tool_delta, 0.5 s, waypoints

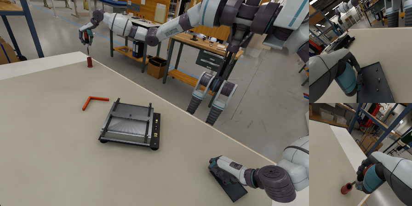R -514 436 1296, 1 100 -2, -100 1 5, 22, tips 21 35 153, 34 77 154, 8 78 154. L 394 642 340, -8 99 9, 64 12 -76, 2, tips 24 -42 133, 27 -74 135, 9 -54 93. Base. Camera 652, 9 60 79, 99 -15 0

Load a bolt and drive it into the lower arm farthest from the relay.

R500500499499499500486t501526492i497489497m500488495 L502501508500500500499t500500500i500501500m500500500 B500500500
